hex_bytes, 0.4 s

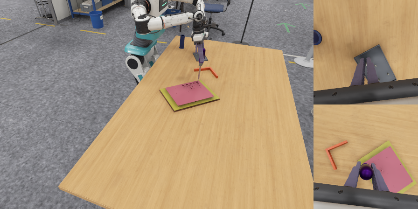R 286 589 1143, 25 97 -8, -34 0 -94, 32. L 346 756 1594, 0 100 0, 96 0 -27, 8. Base. Camera 783, 0 64 76, 100 0 0

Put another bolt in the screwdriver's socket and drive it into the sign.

7EC7FF875800800800FF77FD803877800800800EDF800800800
